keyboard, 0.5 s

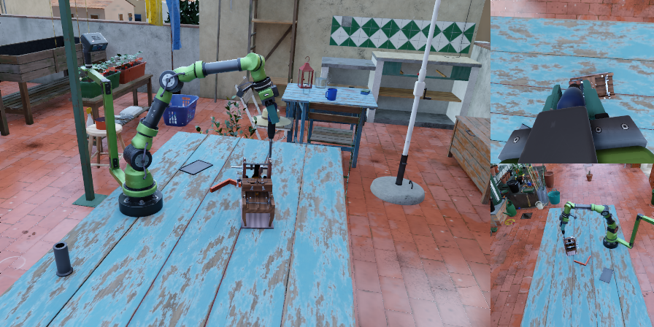R 125 437 1432, 38 92 3, 6 0 -100, 39. Camera 811, 2 40 92, 100 -4 0

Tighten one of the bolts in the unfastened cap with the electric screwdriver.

> x39
